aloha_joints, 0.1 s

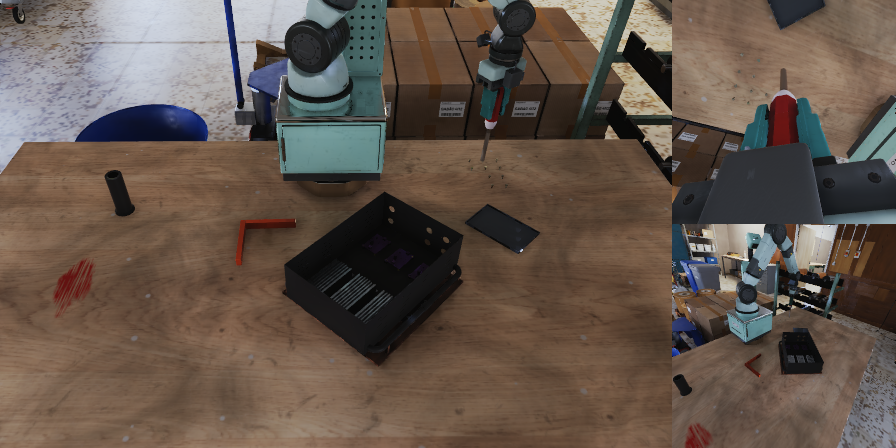R joints -66 24 16 119 -11 38 59, 81 370 246, 1 0 -100, 49 -87 0, 27. Camera 1176 1 897, -74 1 -67, 1 100 0
[-1.150, 0.418, 0.273, 2.074, -0.187, 0.669, 1.037, 0.29]

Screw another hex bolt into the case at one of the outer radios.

[-1.212, 0.488, 0.343, 2.085, -0.275, 0.608, 1.104, 0.00]
